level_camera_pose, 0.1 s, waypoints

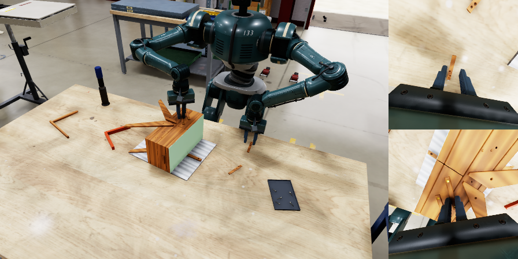R -50 690 996, 0 100 0, -97 0 -22, 11. L 269 811 967, 0 100 0, -93 0 38, 30. Base. Camera 860, 1 61 79, 100 -1 0
R487673499500600500403500478011 L567703492500600500407500538030 B500500500

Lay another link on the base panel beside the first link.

R487673499501600499403501478000 L567703492499600500408499538030
